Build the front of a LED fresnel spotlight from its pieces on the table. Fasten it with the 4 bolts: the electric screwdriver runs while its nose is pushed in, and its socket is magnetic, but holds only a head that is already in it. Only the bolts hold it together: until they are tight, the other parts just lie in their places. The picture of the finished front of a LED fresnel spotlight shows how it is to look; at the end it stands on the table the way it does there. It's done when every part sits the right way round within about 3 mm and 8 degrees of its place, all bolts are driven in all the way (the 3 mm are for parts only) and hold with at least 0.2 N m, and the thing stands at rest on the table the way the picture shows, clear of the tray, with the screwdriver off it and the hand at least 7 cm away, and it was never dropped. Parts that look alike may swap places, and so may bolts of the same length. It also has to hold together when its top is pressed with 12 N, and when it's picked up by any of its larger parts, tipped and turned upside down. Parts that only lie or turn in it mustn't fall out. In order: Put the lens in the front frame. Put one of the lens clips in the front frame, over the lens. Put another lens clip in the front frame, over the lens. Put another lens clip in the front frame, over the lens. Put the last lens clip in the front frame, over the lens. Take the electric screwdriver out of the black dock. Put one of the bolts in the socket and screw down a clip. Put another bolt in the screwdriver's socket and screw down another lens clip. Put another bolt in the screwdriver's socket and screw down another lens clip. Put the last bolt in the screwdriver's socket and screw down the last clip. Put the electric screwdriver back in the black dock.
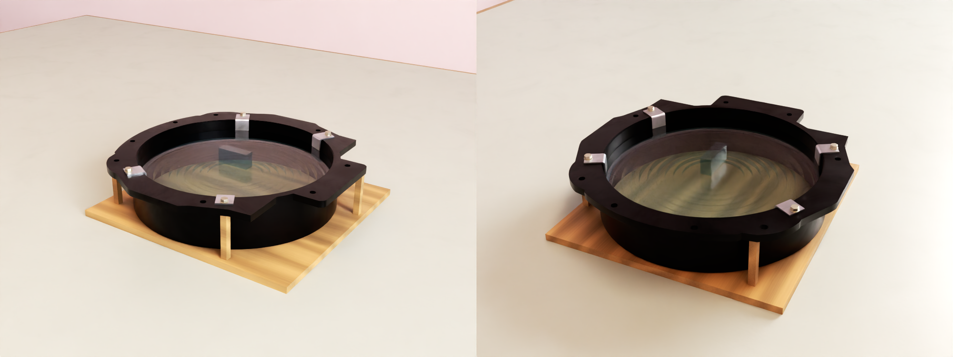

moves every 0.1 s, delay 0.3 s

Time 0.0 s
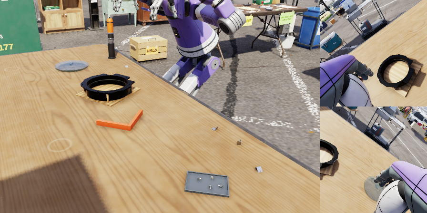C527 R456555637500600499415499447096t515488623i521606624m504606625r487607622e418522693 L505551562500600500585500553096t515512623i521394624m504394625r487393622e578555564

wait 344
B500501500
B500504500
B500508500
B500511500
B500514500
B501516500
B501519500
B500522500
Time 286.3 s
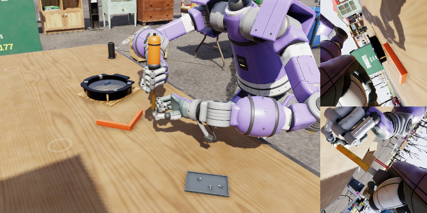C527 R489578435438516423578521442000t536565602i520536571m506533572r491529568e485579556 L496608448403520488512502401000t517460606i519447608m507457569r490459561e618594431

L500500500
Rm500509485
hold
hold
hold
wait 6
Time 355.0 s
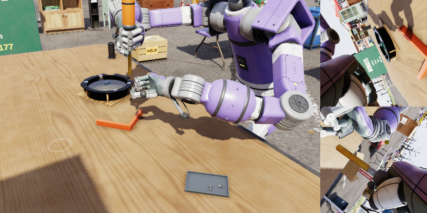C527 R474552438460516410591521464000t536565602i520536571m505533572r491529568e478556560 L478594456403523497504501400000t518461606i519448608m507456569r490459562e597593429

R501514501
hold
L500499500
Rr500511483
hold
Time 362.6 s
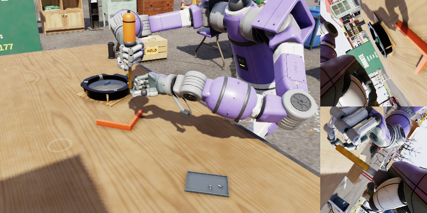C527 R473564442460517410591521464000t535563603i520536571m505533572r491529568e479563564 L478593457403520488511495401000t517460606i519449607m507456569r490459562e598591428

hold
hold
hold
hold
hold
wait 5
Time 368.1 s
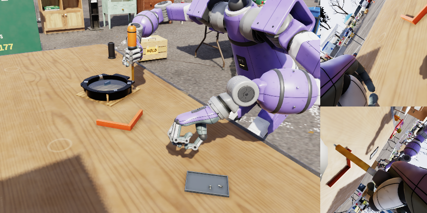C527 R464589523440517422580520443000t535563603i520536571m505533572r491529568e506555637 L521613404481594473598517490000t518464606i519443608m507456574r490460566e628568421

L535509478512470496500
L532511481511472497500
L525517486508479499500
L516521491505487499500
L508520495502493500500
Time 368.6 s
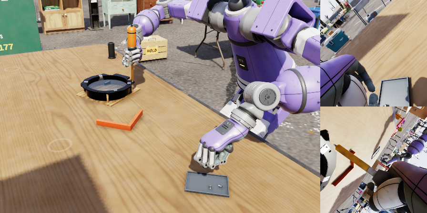C527 R463590527439516423579520442000t535563603i520536571m505533572r491529568e508552638 L542618392499600493587504549000t518464606i519443608m507456574r490460566e636559423

L502514499501498500500
L500507500
hold
hold
hold
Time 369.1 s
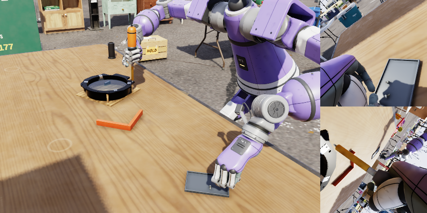C527 R463590527439516423579520442000t535563603i520536571m505533572r491529568e508552638 L547627389500600500577500563000t518464606i519443608m507456574r490460566e637560423

hold
hold
hold
hold
hold
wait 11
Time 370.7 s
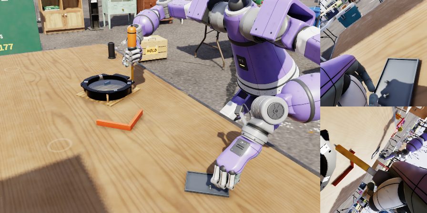C527 R463590527439516423579520442000t535563603i520536571m505533572r491529568e508552638 L547627389500600500578500563000t518464606i519443608m507456574r490460566e637560423

hold
R499500501
R496501501
R495502500
R495502500
R496501500
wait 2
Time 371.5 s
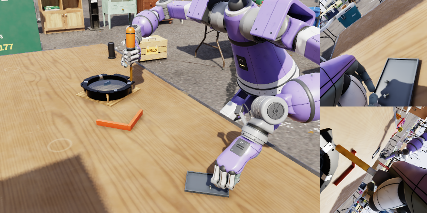C527 R461591527439516423579520442000t535563603i520536571m505533572r491529568e507553638 L547627389500600500578500563000t518464606i519443608m507456574r490460566e637560423

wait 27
R500500501
R500502501
R500503500
R500503500
hold
R501500501
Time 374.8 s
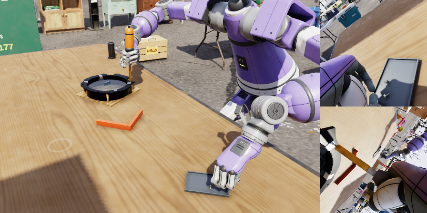C527 R460592527439516423579520442000t535563603i520536571m505533572r491529568e507555637 L547627389500600500578500563000t518464606i519443608m507456574r490460566e637560423

hold
hold
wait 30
R500499502
R500500503
R501500503
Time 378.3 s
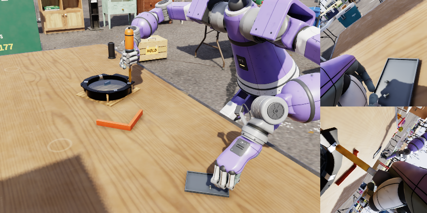C527 R460593527439516423579520442000t535563603i520536571m505533572r491529568e507555637 L547627389500600500578500563000t518464606i519443608m507456574r490460566e637560423

hold
hold
hold
hold
R501500500
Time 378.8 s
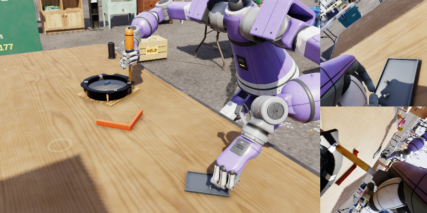C527 R460593527439516423579520442000t535563603i520536571m505533572r491529568e507555637 L547627389500600500578500563000t518464606i519443608m507456574r490460566e637560423

hold
R500501500
hold
hold
hold
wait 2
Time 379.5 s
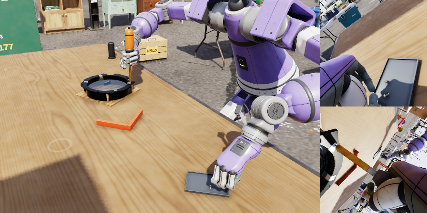C527 R460593527439516423579521442000t535563603i520536571m505533572r491529568e507555637 L547627389500600500578500563000t518464606i519443608m507456574r490460566e637560423

R501501500
hold
hold
hold
hold
hold
hold
hold
hold
Rr500511484
hold
hold
hold
hold
hold
hold
hold
Rr499511484
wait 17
Rm501510486
hold
hold
hold
hold
hold
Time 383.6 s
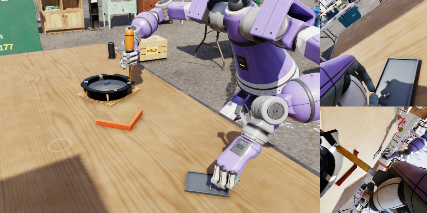C527 R460593527439517423579521442000t535563603i520536571m506533572r491529568e507555637 L547627389500600500578500563000t518464606i519443608m507456574r490460566e637560423

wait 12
Rm500509485
hold
hold
hold
hold
R500499501i501508485
R500498501
R500498500
hold
R500499499
R500500500
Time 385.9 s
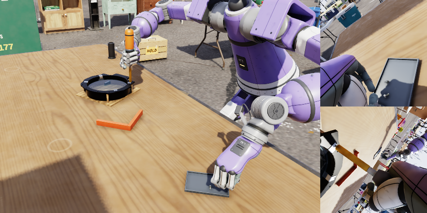C527 R460593527439517423579521442000t535563603i520536571m505533572r491529568e507555637 L547627389500600500578500563000t518464606i519443608m507456574r490460566e637560423

R500501500
hold
R500502500
hold
hold
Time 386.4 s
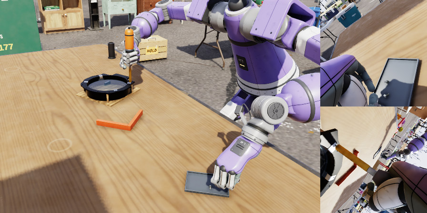C527 R460593527439516423579520442000t535563603i520536571m505533572r491529568e507555637 L547627389500600500578500563000t518464606i519443608m507456574r490460566e637560423

hold
hold
Ri500508484
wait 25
Rm501510486
Ri500507484
hold
hold
hold
hold
hold
hold
hold
hold
hold
hold
hold
hold
hold
Rm500509485
hold
hold
hold
hold
hold
hold
hold
hold
hold
hold
hold
hold
hold
hold
R500500500
R501499500
R501498500
R500499500
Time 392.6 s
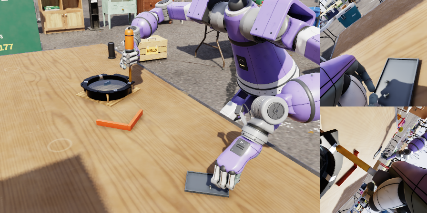C527 R460593527439517423579520442000t535563603i520536571m505533572r491529568e507555637 L547627389500600500578500563000t518464606i519443608m507456574r490460566e637560423

R499499501
R499500501
R499501500
R500501500
R500502501
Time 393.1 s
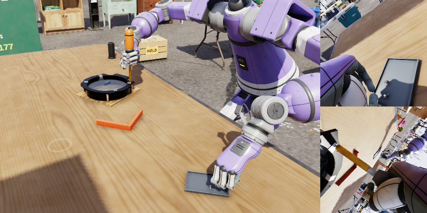C527 R460593527439516423579521442000t535563603i520536571m505533572r491529568e507555637 L547627389500600500578500563000t518464606i519443608m507456574r490460566e637560423

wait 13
Ri500507483
hold
hold
hold
hold
hold
hold
hold
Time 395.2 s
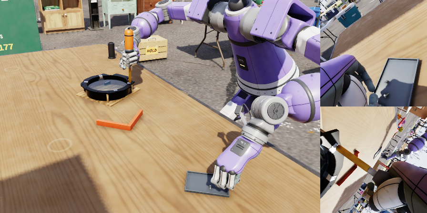C527 R460593527439517423579520442000t535563603i520536571m505533572r491529568e507555637 L547627389500600500578500563000t518464606i519443608m507456574r490460566e637560423

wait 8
Ri500507484
Rm501510486
hold
R500501500
R500502499
R499503499
R499504500
R499504500
R499504499
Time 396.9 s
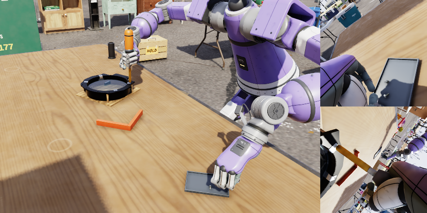C527 R460593527439517423579520442000t535563603i520536571m506533572r491529568e507556637 L547627389500600500578500563000t518464606i519443608m507456574r490460566e637560423

R499504499
R499504499
hold
R499504499
hold
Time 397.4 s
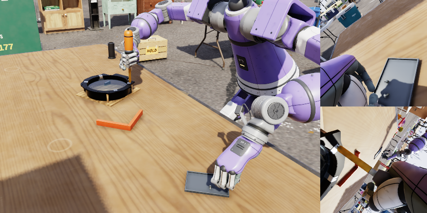C527 R459594527439517423579520442000t535563603i520536571m506533572r491529568e506556637 L547627389500600500578500563000t518464606i519443608m507456574r490460566e637560423

R500503500
hold
hold
R500503499m500509485
hold
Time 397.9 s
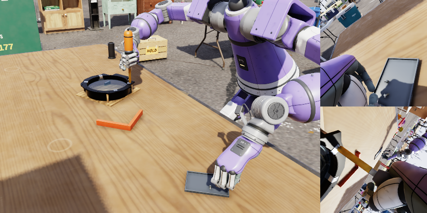C527 R459595527439518423579520442000t535563603i520536571m506533572r491529568e506556637 L547627389500600500578500563000t518464606i519443608m507456574r490460566e637560423

hold
R500503499
hold
R499504499
Rr500511484
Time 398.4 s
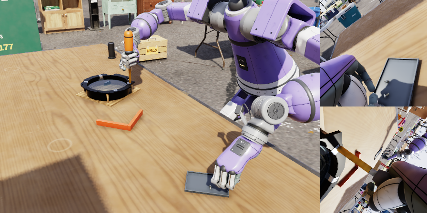C527 R460595527439518423579520442000t535563603i520536571m505533572r491529568e506556637 L547627389500600500578500563000t518464606i519443608m507456574r490460566e637560423

hold
hold
hold
hold
hold
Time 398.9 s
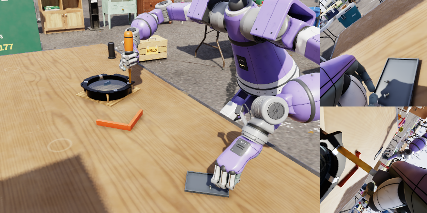C527 R459595527439518423579520442000t535563603i520536571m505533572r491529568e506557637 L547627389500600500578500563000t518464606i519443608m507456574r490460566e637560423

hold
R499503499r499511484
Rt499503498
hold
Rt498504498
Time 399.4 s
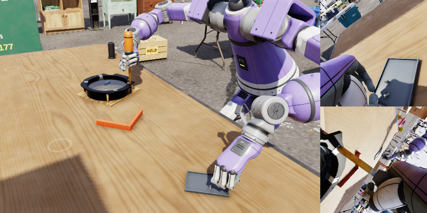C527 R459595527439518423579520442000t535563603i520536571m505533572r491529568e506557637 L547627389500600500578500563000t518464606i519443608m507456574r490460566e637560423

Rt498504498
Rt498504497
Rt498503498
Rt499502499
hold
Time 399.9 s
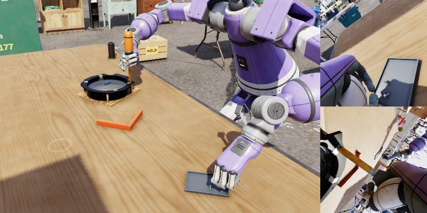C527 R459595527439518423579520442000t535563603i520536571m505533572r491529568e506557637 L547627389500600500578500563000t518464606i519443608m507456574r490460566e637560423

R500502500
R500499500
R500496501
R501494501i501507484
R502492501
R503489501m501510486
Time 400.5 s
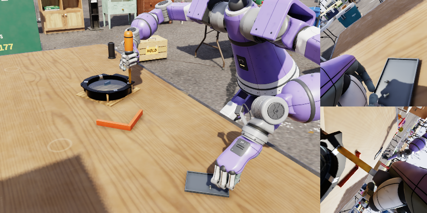C527 R460595527439518423579520442000t535563603i520536571m505533572r491529568e506556637 L547627389500600500578500563000t518464606i519443608m507456574r490460566e637560423

R505488503
R507489503
R507492503
R504496502i500507484
hold
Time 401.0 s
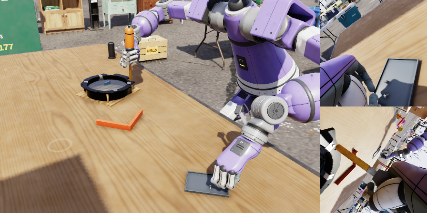C527 R460591528438516423579520442000t536563603i520536571m506533572r491529568e507553638 L547627389500600500578500563000t518464606i519443608m507456574r490460566e637560423

hold
Rm500509485
hold
Rr499511483
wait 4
Ri499508484
hold
hold
hold
Rt498503498
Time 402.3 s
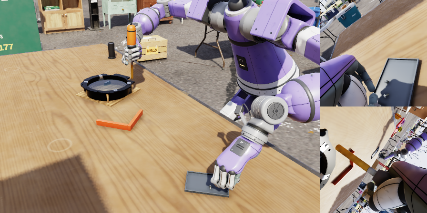C527 R462589528439516423579520442000t536563603i520536571m506533572r491529568e508550639 L547627389500600500578500563000t518464606i519443608m507456574r490460566e637560423

Rt498504498
hold
Rt498504498
hold
Rt498505498
Rt498505497i500507484
hold
Rt498505497
hold
Rt499502499
hold
hold
hold
hold
Rt499503498
Rt498504498
hold
Rm500510486
Rt498505497
hold
hold
Rt499503498
Rt499502499
hold
hold
Rr500511483
Rt498503498
Rt498504498
hold
Rt499503499m500509485
Rt499502499i501507484
hold
hold
hold
hold
hold
Ri500507484r499511483
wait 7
Rm501510485
hold
hold
Ri499508484
hold
hold
hold
Rt498503498
Rt498504498
hold
Rt498504498
Rt498505497m500509485r499511484
hold
hold
Rt498505497
Ri500507484
Rt498506497
hold
Rt498504498
Rt499502499
hold
Rt499502499
hold
Rt499503498
hold
Rt498504497
hold
Rt498505497
hold
Rt498505497
Rr499511483
hold
Rt497505497
hold
Rt498503498i501507484
Rt500502499
Rt500501500
hold
hold
hold
hold
Ri500508484
hold
hold
hold
hold
hold
L499503502
L497506505
L495510508
Rm500510486 L495513509e495507499
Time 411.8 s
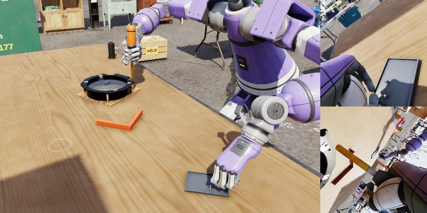C527 R462589528439516423579520442000t536563603i520536571m505533572r491529568e508550639 L547627389500600500578500563000t518464606i519443608m507456574r490460566e637560423

L496513507
L498509503
L500505501
hold
Ri499508484
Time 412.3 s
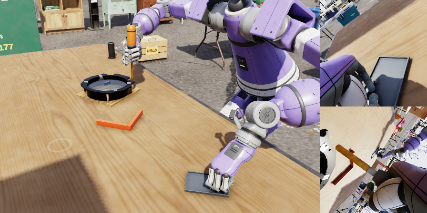C527 R462589528439516423579520442000t536563603i520536571m505533572r491529568e508551639 L545632392500600500578500563000t518464606i519443608m507456574r490460566e635563423

L500501500
hold
Rt498503498 Li499499500
Rt498504498r500511484
L500502500
Rt498504498
Rt498505497
Ri500508484m501509485 Lt500498500i500501501
Lt500496500i500504501
Rt498505497
Rt498504498 Lt500497500i501504500
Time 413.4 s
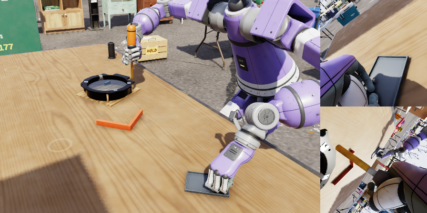C527 R462589528439516423579520442000t535564603i519536571m505533572r491529568e508551639 L545633392500600500578500563000t518463606i519443607m507456574r490460566e635564423

Rt499502499 Lt500497500i501504500
Lt500500499i500501499
Lt500500499m500500498r500500498
Lm500500497r500500497
Li500501500m500500497r500500497
